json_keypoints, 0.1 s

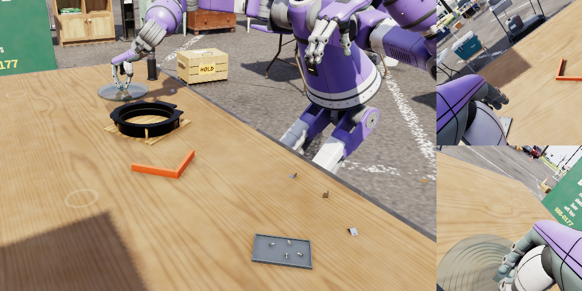R 612 -322 100, 6 -6 -100, 63 -77 8, 4, tips 15 36 124, 23 55 126, 7 56 125, -10 43 56. L 351 358 329, 0 0 -100, -100 0 0, 96, tips 15 12 123, 21 -106 124, 4 -106 125, -13 -107 122. Base. Camera 1010 962 531, -47 -76 -45, -85 52 2
{"right": {"points": [605.1, -315.0, 219.3, 604.6, -312.9, 98.8, 619.8, -331.4, 100.8], "thumb": [14.8, 36.5, 124.3], "index": [23.2, 55.4, 125.8], "middle": [7.5, 55.6, 125.3], "ring": [-10.2, 43.0, 55.7]}, "left": {"points": [351.0, 358.1, 449.1, 293.3, 358.2, 328.9, 409.3, 358.5, 329.2], "thumb": [15.0, 12.0, 123.1], "index": [21.1, -105.7, 124.2], "middle": [4.0, -106.2, 125.3], "ring": [-12.6, -106.9, 121.5]}, "base": [0.0, 0.0, 0.000]}

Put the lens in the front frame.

{"right": {"points": [599.3, -256.5, 219.5, 599.9, -256.3, 99.1, 611.5, -272.5, 100.8], "thumb": [16.9, 56.0, 116.7], "index": [21.1, 45.0, 121.3], "middle": [5.4, 45.5, 120.0], "ring": [-10.1, 42.4, 56.2]}, "left": {"points": [350.6, 358.4, 448.0, 292.9, 358.4, 327.8, 408.9, 358.7, 328.1]}, "base": [0.0, -0.2, 0.000]}
